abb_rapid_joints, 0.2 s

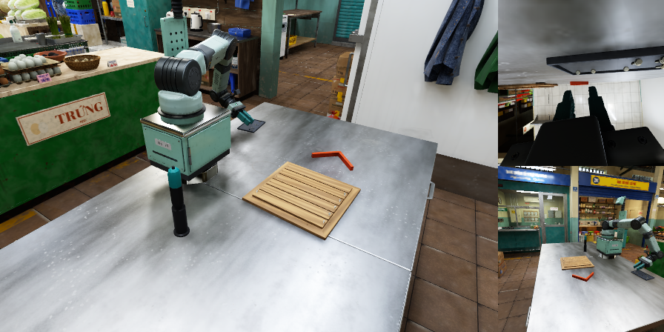R joints -102 78 19 79 -71 87 -24, -22 447 48, 88 -4 -47, -2 99 -12, 25. Camera 711 -725 649, -45 72 -53, 84 54 2
MoveAbsJ [-102.0,78.2,19.0,79.0,-70.7,87.3,-24.2], vmax, fine, tool0;
g_MoveTo 24.9;

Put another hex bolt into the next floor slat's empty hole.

MoveAbsJ [-102.0,78.5,19.0,78.8,-70.6,87.3,-24.1], vmax, fine, tool0;
g_MoveTo 11.9;
